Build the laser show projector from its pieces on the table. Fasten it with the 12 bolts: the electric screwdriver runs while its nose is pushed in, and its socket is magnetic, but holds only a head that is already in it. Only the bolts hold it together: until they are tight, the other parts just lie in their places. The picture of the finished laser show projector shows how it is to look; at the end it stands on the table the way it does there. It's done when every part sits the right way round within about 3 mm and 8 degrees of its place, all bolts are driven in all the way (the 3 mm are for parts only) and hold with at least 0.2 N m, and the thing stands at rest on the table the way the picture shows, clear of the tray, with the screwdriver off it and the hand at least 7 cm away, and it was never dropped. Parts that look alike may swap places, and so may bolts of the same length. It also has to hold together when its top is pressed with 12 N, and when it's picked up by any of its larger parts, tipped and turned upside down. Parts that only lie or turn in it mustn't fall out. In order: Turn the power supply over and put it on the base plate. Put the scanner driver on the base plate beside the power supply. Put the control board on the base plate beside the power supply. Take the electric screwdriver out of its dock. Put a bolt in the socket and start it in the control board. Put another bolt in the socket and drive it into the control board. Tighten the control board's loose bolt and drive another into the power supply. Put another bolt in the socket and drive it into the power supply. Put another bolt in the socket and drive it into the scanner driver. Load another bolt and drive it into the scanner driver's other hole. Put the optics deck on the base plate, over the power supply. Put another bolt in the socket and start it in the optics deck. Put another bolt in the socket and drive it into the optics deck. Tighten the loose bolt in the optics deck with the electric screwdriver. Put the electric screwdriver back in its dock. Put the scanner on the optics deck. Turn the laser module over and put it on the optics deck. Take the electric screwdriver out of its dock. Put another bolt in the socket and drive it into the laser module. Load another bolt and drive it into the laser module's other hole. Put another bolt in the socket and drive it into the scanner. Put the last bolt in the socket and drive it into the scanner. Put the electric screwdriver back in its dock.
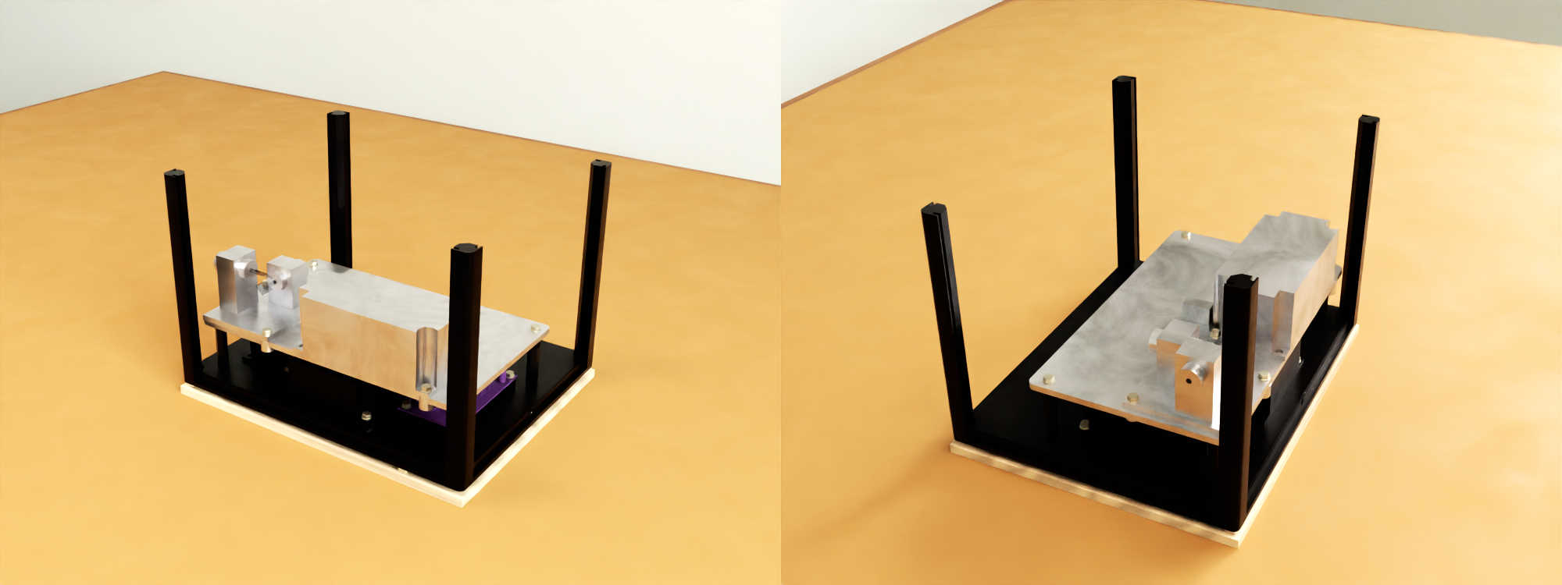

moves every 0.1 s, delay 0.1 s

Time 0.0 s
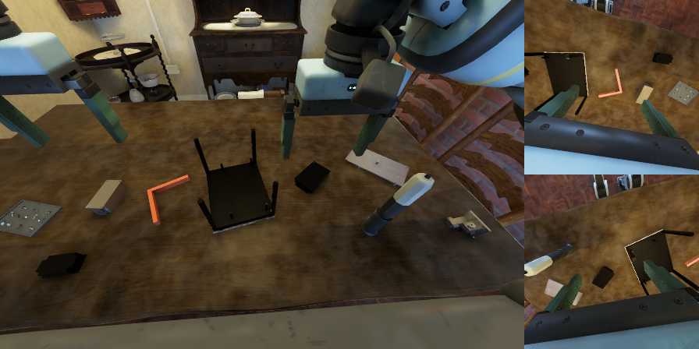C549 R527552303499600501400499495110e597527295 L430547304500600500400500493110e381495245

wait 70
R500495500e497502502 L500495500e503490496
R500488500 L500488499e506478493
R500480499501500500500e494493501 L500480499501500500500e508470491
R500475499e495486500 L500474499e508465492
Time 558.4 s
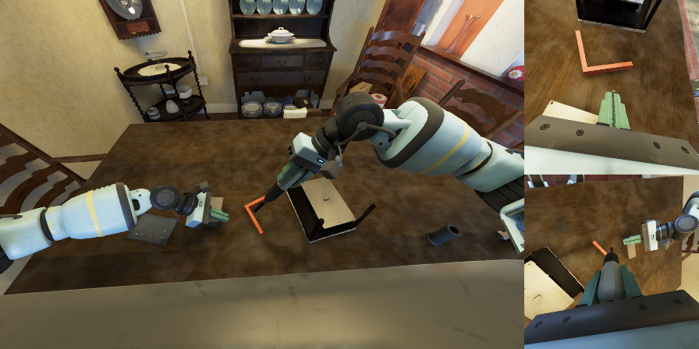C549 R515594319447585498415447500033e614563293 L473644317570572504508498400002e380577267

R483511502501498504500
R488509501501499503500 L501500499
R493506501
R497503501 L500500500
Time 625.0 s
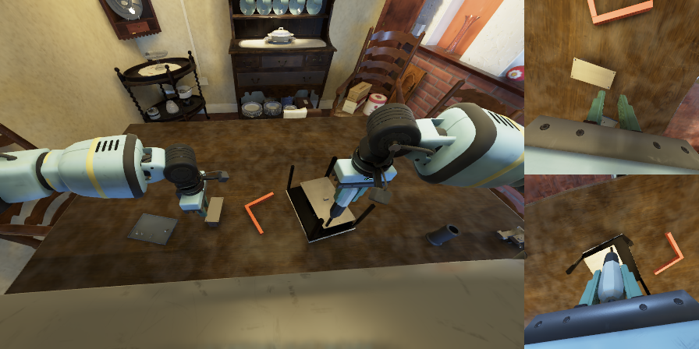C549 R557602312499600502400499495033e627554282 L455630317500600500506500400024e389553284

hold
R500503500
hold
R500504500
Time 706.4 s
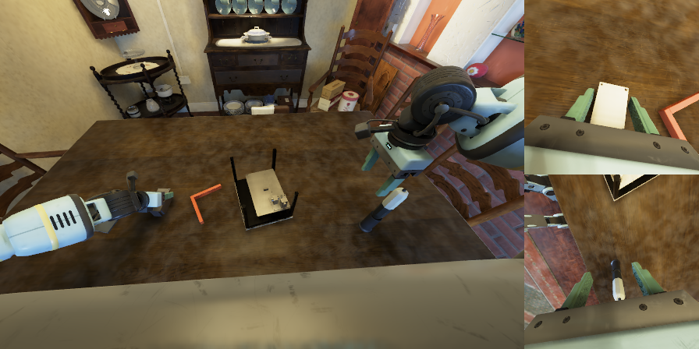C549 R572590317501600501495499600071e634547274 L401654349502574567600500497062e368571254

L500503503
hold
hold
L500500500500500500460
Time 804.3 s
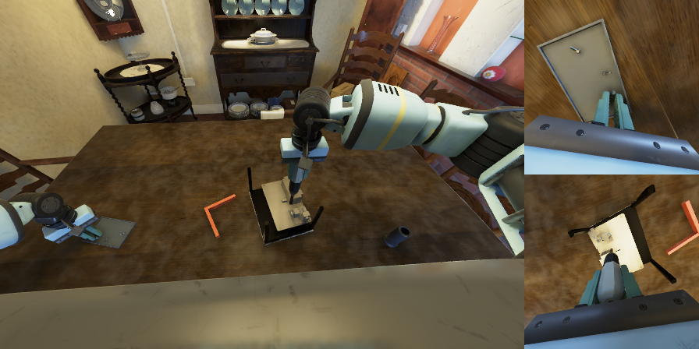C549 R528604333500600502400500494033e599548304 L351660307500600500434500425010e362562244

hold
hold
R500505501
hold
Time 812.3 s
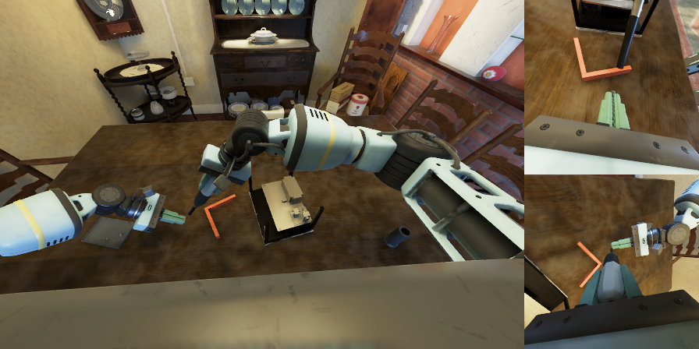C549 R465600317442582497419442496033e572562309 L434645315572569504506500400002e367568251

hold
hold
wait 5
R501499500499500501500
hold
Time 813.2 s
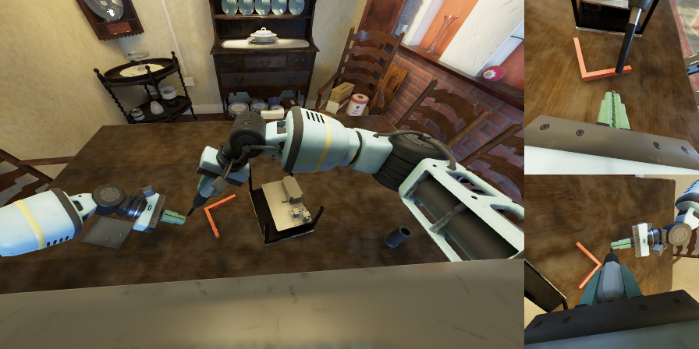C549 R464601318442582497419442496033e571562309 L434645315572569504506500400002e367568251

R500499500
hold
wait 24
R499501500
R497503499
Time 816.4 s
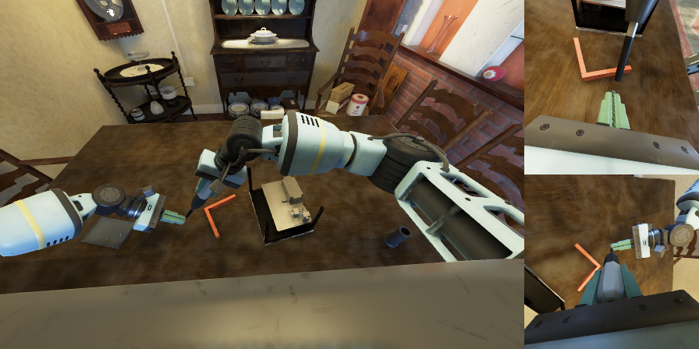C549 R461604317442581496419442496033e569564308 L434645315572569504506500400002e367568251

R495506499
R497504500 L500499500
R497504500
R497503499
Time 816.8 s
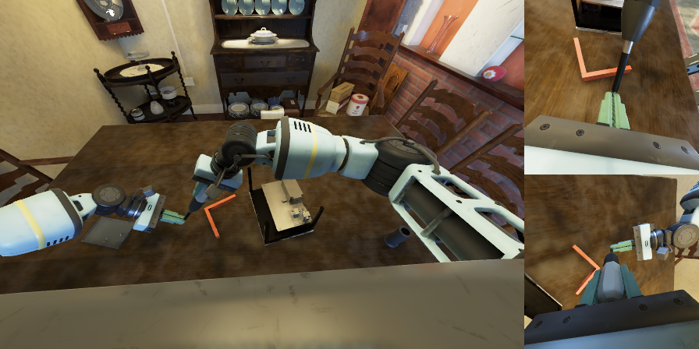C549 R459607317442581496419442496033e567566308 L434645315572569504506500400002e367568251

R497503499
R497503499
R497503499
R498503499
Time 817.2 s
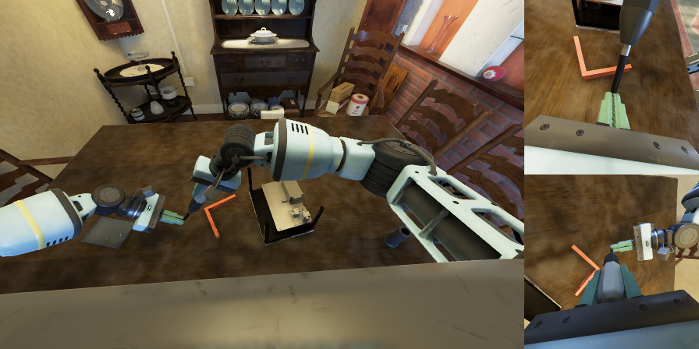C549 R458608317442581496419442496033e566566308 L433645315572569504506500400002e367568251

R498503499
R498503500
hold
R499501499
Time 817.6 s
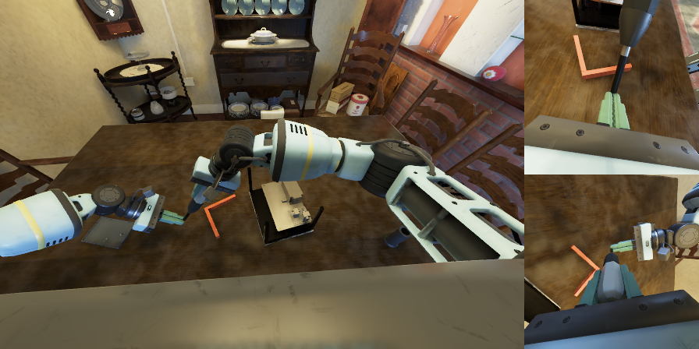C549 R458609317442581496419442496033e565567308 L433645315572570504506500400002e366568251

R500499499
R502498499
hold
R501500500
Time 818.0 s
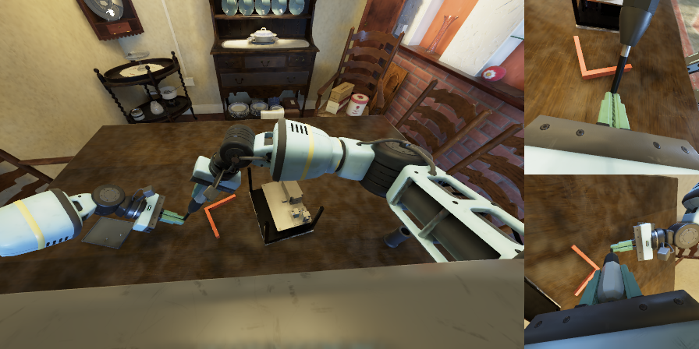C549 R458608317442581497419442496033e566566308 L433645315572569504506500400002e367568251

hold
hold
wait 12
R498501499
R497502499
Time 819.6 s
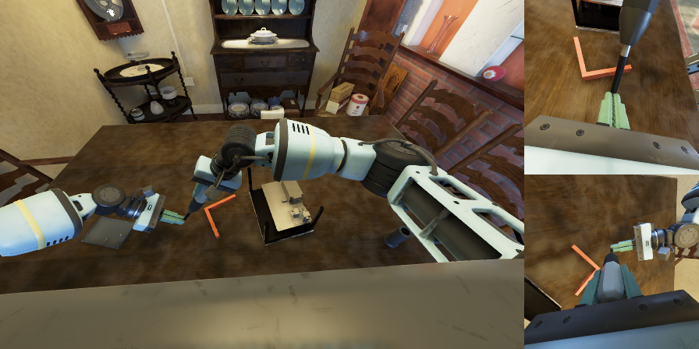C549 R459608317442581497419442496033e566566308 L434645315572569504506500400002e367568251

R497503499
R497504499
hold
R498504499
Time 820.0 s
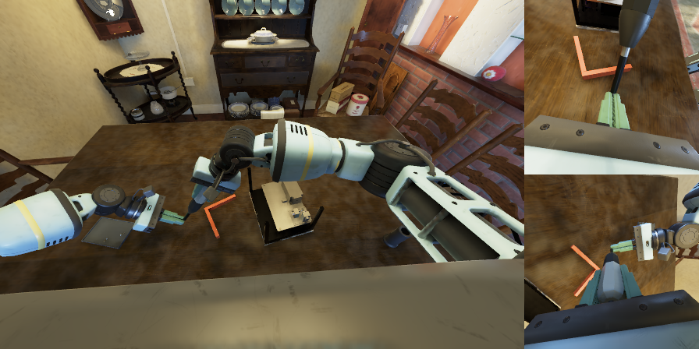C549 R458609317442581497419442496033e565567308 L433645315572570504506500400002e367568251

hold
R499502499500500500500
R499500499
R500499500
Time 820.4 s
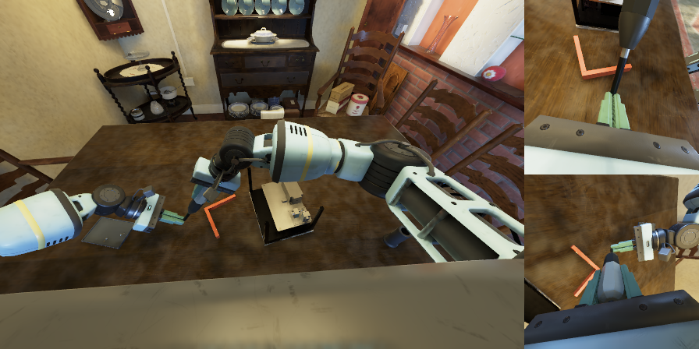C549 R458609317442581497419442496033e565567308 L433645315572570504506500400002e367568251

R501498500
R502498500
R501498500
hold
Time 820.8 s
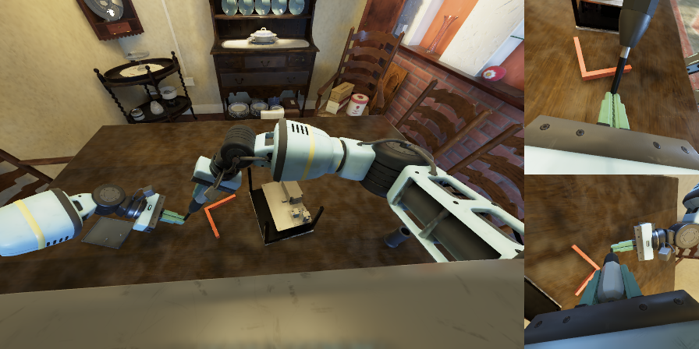C549 R459608317442581497419442496033e566566308 L434645315572569504506500400001e367568251

hold
hold
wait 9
L500500500500500500523
hold
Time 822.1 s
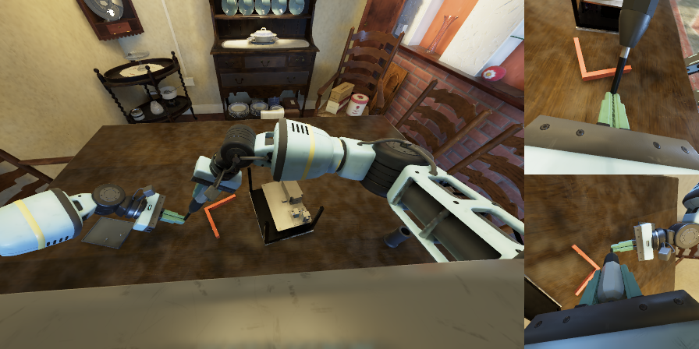C549 R459608317442582497419442496033e566566308 L434645315572569504506500400001e367568251

hold
hold
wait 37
R501498500 L500501500
R502497500 L499502500
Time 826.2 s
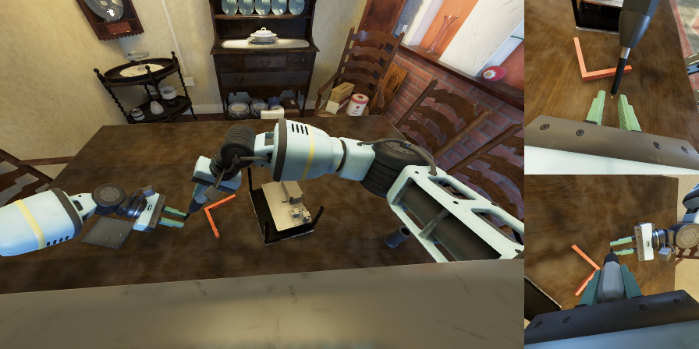C549 R458608317442582497419442496033e566566308 L434645315572569504506500400024e367568251

R503495500 L497504499501501500497
R505493501 L493506499504503501507
R509490503500500500500 L488507499508507502500
R516487506500500498500 L482508498514512504500
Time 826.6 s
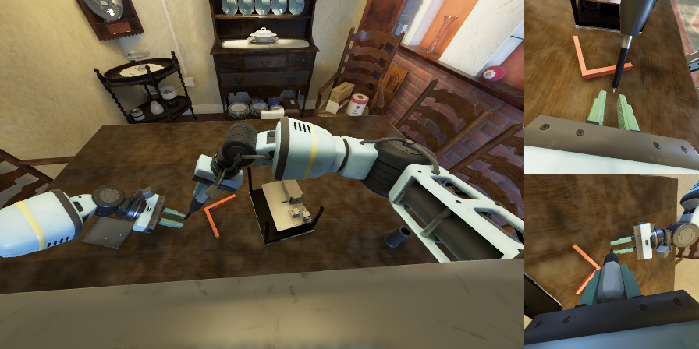C549 R460607317442582497419442496033e567566308 L432646315572569504504503400021e367569251

R522485509500500497500 L477507498520517506495
R527485512500500496500e517483502 L472505498525523508500
R530485515501500494500 L469503498529528511496
R533487518501500493500 L466501497533533513500
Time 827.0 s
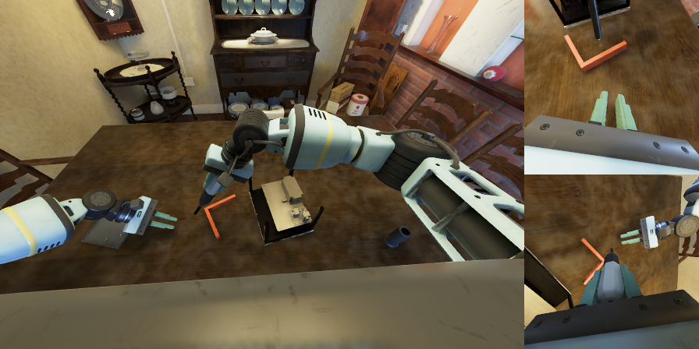C549 R469601321446584496416446496033e573560309 L422649314567573507478530407016e365569247

R533489520500500493500 L465500497534536513497
R533489521500500492500 L463500498533538514500
R534489522501500492500 L462501499532538516500
R536489523501500492500 L462501497531539517500e494490487
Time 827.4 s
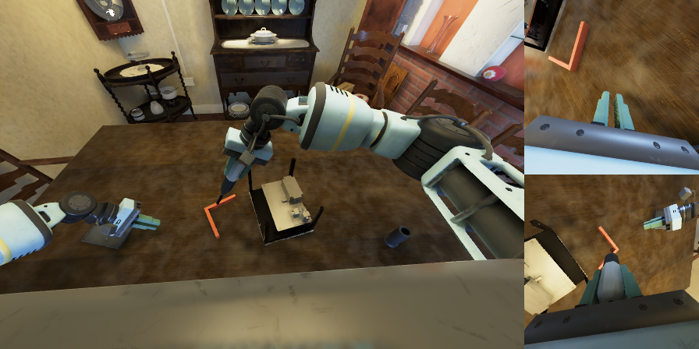C549 R483596330456590497410456496033e579554309 L407650314557581513431556455011e362566240

R537490523500500491500 L463501496530540517500
R536490522500500491500 L463500496528541518500
R535492522501500492500 L464500496525539518503
R535492523501500492500 L467502497522536517500
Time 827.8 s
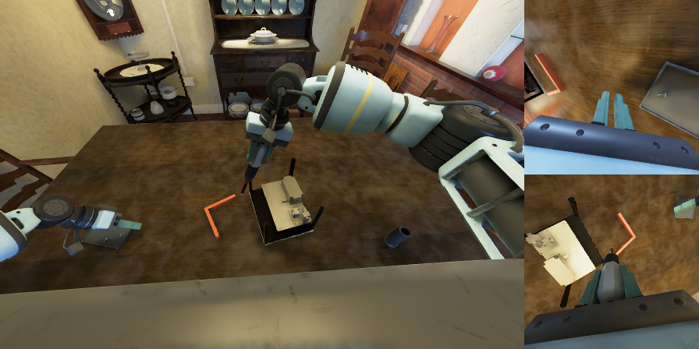C549 R499592339469595497405469495033e584548308 L390650313546587521412540527011e360563234

R535492523500500491500 L473503497518531515496
R534490522500500491500 L480502498513524512500
R533491521501500492500 L485502498509517509500
R532493521501500492500 L491502499506511506500
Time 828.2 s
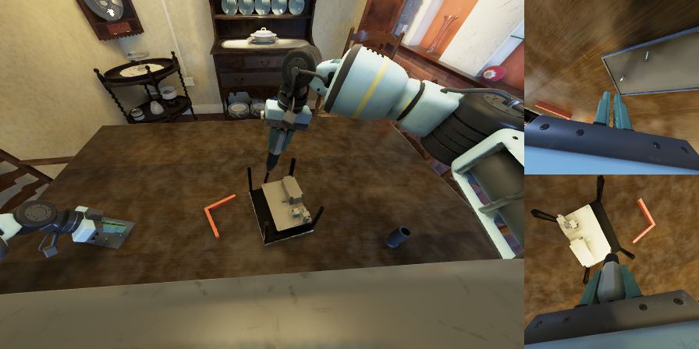C549 R514589349481598497402481495033e586544308 L379651312537589526431508572007e359561231

R530496519500500492500 L496502499503505503500
R526498516500500493500 L498501500501502501500
R522500513501500495500
R516501510501500496500
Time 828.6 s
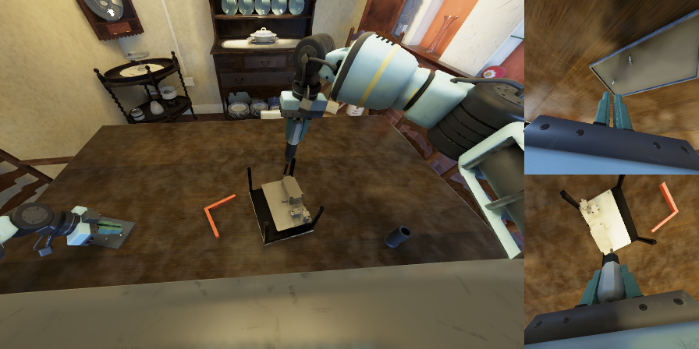C549 R527587358493600498400493495033e586541308 L376651311534590527439500579007e358561230

R511502506500500497500
R506502503
R502502501
hold
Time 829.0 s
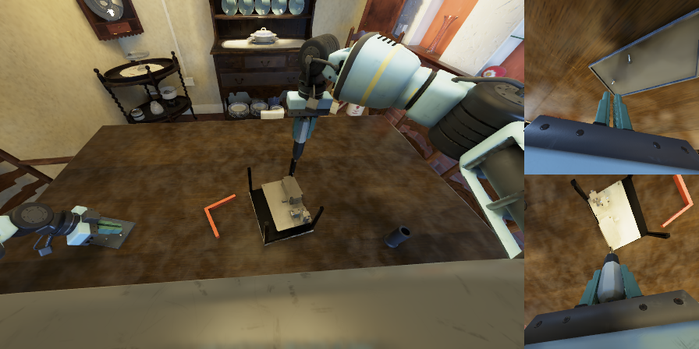C549 R532589361497600498400497495033e587541307 L376651312535590527439500579007e358561230

hold
R500499500500500499500
hold
hold
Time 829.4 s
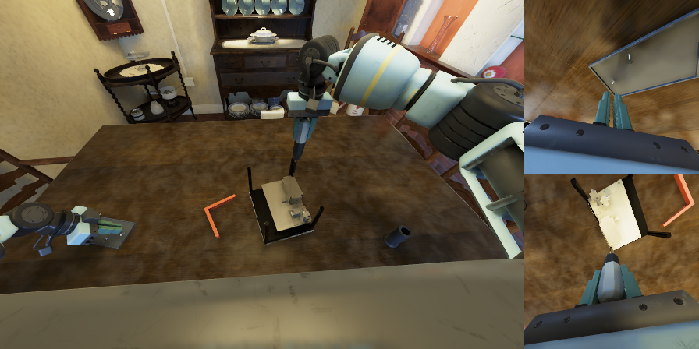C549 R532589361498600498400498495033e587541308 L376651312535590527439500579007e358561230

hold
hold
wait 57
R500500499
R499501499
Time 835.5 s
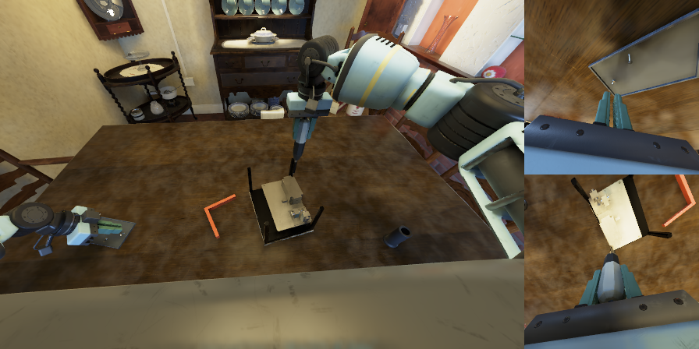C549 R532589361498600498400498495033e586541308 L376651312535590527439500579007e359561230

R499503500
R499504500
R500504500
R500503500
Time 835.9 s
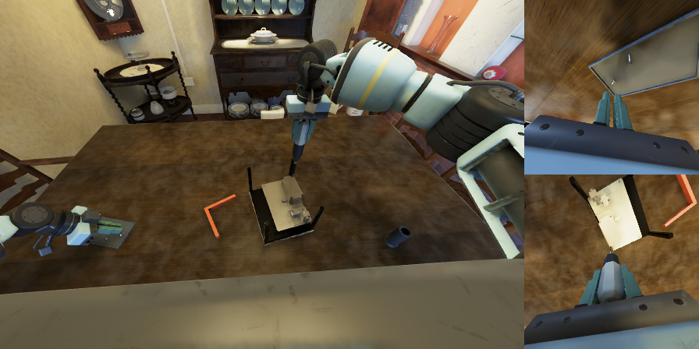C549 R532591361498600498400498495033e586542308 L376651312535590527439500579007e359561230

R500503500
R500504499
R500504499
R500503500
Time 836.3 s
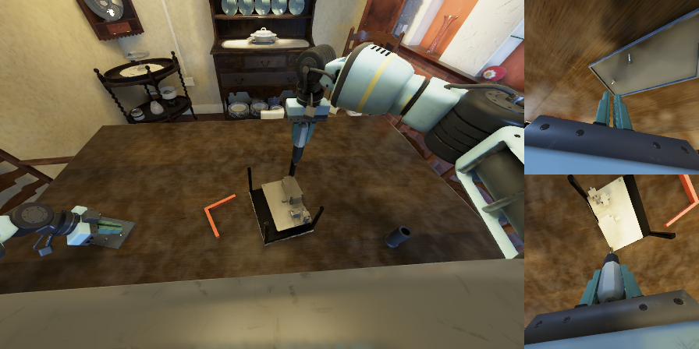C549 R532594361498600498400498495033e586543308 L376651312535590527439500579007e359561230

R500503500
R500503499
R500502499
R500501499
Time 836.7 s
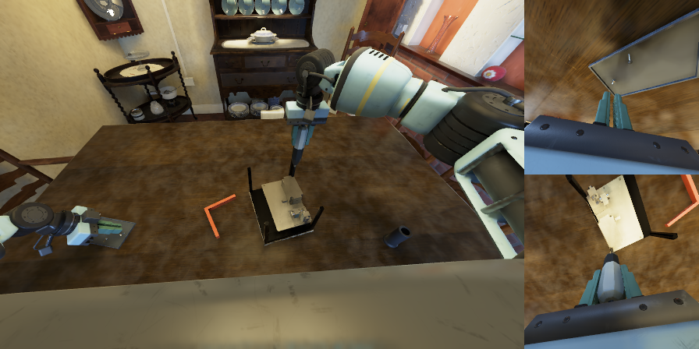C549 R532596361498600498400498495033e587544308 L376651312535590527439500579007e359561230

R499502499
R499502499
R499502499
R500503499
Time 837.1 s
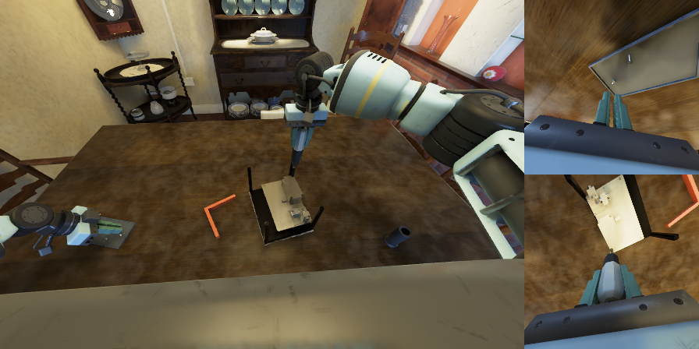C549 R532597360498600498400498495033e587545308 L376651312535590527439500579007e359561230

R500504499
R499505499
R499505499
R500505499
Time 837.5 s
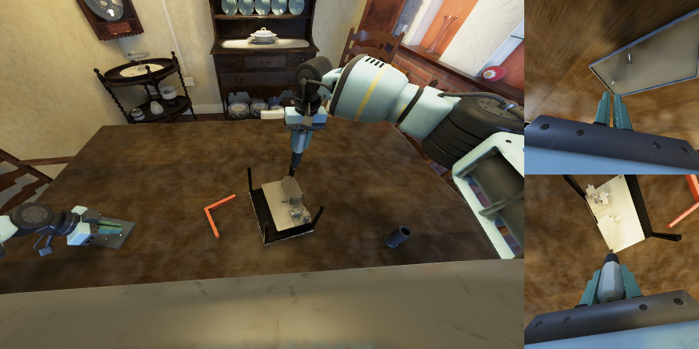C549 R532599360498600498400498495033e587546308 L376651312535590527439500579007e358561230

R500504499500500501500
R500504500
R500503500
R499503500
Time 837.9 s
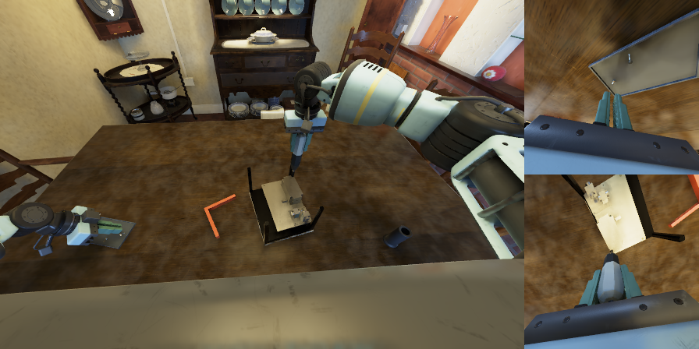C549 R532602360498600499400498495033e587547307 L376651312535590527439500579007e358561230

R499503500
R500499500
hold
hold
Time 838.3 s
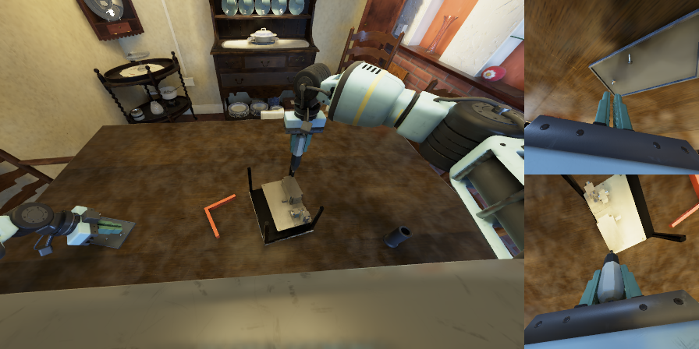C549 R532602360498600499400498495033e587548308 L376651312535590527439500579007e359561230

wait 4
R499500499
R499502499
R499504500
R500505500
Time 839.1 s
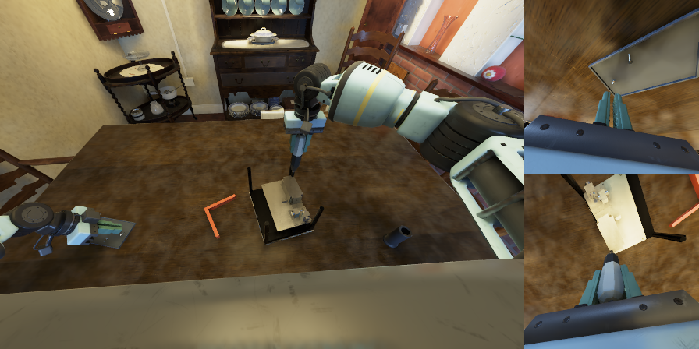C549 R532602360498600499400498495033e587548308 L376651312535590527439500579007e358561230

hold
R500504500
hold
hold
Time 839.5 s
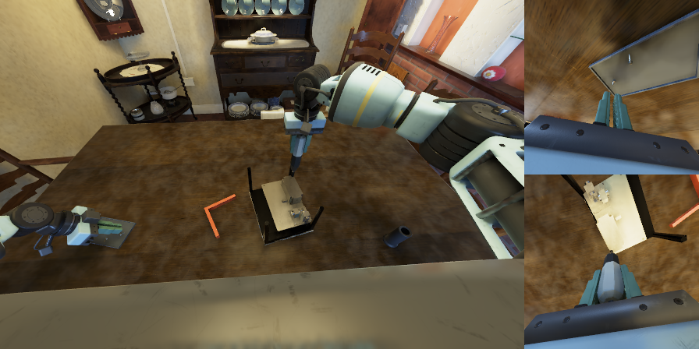C549 R532603360498600499400498495033e587548308 L376651312535590527439500579007e359561230

hold
hold
hold
R499504500
